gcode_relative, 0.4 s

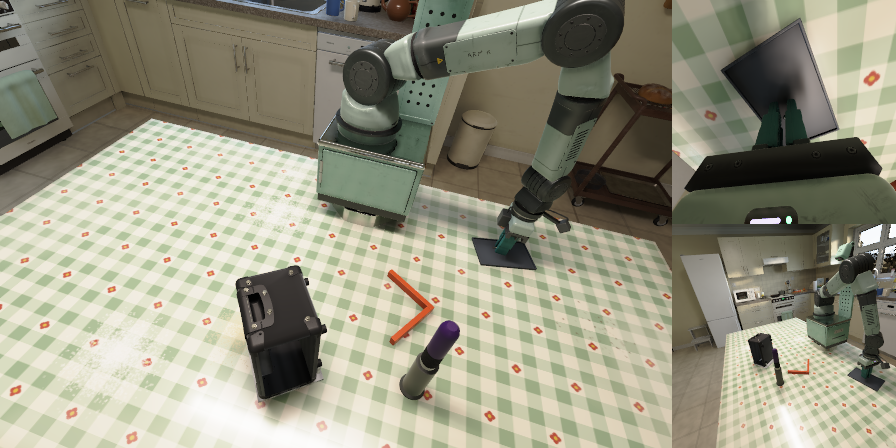R 47 393 15, 0 0 -100, 100 -6 0, 11. Camera 764 76 651, -70 -14 -70, -28 95 9

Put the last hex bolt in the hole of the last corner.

G91 G1 X-0.9 Y-0.3 Z1.4 A0.0 B0.0 C0.1 S0.1
